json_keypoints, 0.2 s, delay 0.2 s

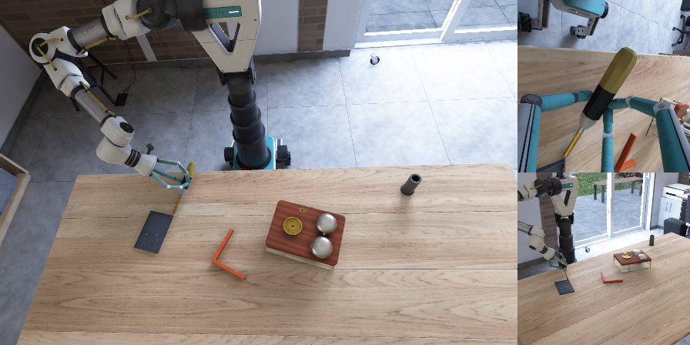R 369 -214 802, 6 66 -75, 41 67 62, 18, tips 0 -25 198, 3 10 195, -4 10 195. Base. Camera 908 167 1808, -49 -9 -86, -2 100 -9
{"arm": {"points": [362.1, -293.4, 891.9, 361.4, -226.8, 790.3, 376.8, -201.5, 813.8], "thumb": [0.0, -24.5, 198.3], "index": [3.5, 10.1, 195.0], "middle": [-3.9, 10.1, 195.1]}, "base": [0.0, 0.0, 0.000]}

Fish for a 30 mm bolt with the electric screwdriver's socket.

{"arm": {"points": [366.0, -295.1, 895.8, 364.8, -229.2, 793.5, 381.1, -202.4, 818.4], "thumb": [0.0, 8.6, 186.3], "index": [-17.5, -10.0, 182.0], "middle": [17.2, -9.9, 182.9]}, "base": [-0.1, 0.0, 0.000]}
